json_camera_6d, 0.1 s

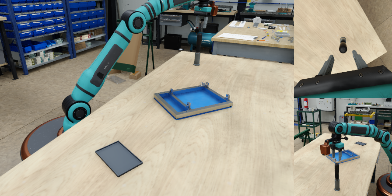R 370 -496 1548, -2 90 44, -59 -36 72, 58. Base. Camera 518, 0 -90 -44
{"arm": {"position": [0.370, -0.496, 1.548], "rotation": [-0.808, 0.243, -0.537, -0.589, -0.362, 0.723], "gripper": 0.058}, "base": [0.000, 0.000, 0.000]}

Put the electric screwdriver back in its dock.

{"done": true}
